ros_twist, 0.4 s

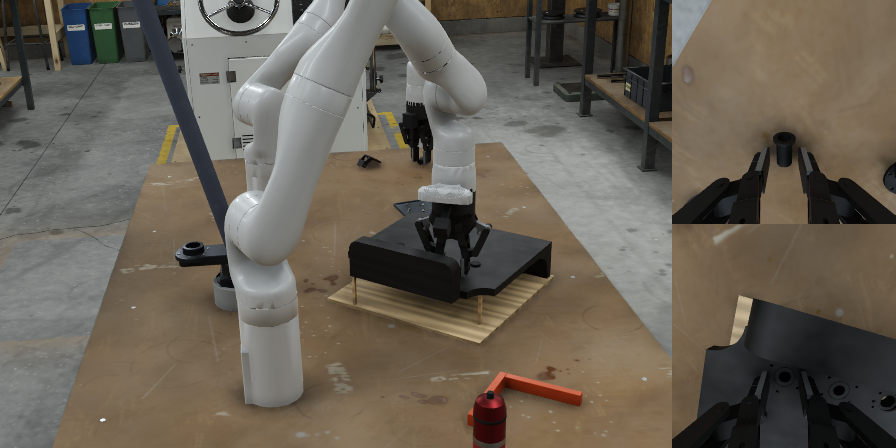R 385 -119 105, -1 0 -100, -91 41 0, 32. L 459 715 30, 0 0 -100, 65 -76 0, 32. Camera 100 -1606 814, 5 92 -38, 100 -7 -4

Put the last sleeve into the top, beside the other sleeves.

right_twist: {linear: {x: 0.000, y: 0.000, z: 0.000}, angular: {x: 0.00, y: 0.00, z: 0.00}}
right_gripper: {position: 0.032}
left_twist: {linear: {x: 0.000, y: -0.001, z: -0.005}, angular: {x: 0.00, y: 0.00, z: 0.00}}
left_gripper: {position: 0.000}
